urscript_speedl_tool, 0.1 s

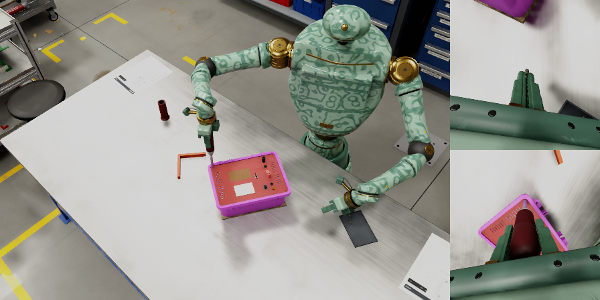R -134 1238 1093, 0 100 0, 21 0 98, 35. L 316 1431 879, -60 78 17, 73 45 51, 2. Base. Camera 1521, -4 76 64, 100 6 0

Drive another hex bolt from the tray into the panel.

speedl(in_tool([0.000, 0.000, 0.000, 0.00, 0.00, 0.00]), a=5) # right
rq_move(203) # right
speedl(in_tool([0.105, 0.032, 0.085, 0.19, 0.51, -1.35]), a=5) # left
rq_move(255) # left
set_base([0.000, 0.000, 0.00])
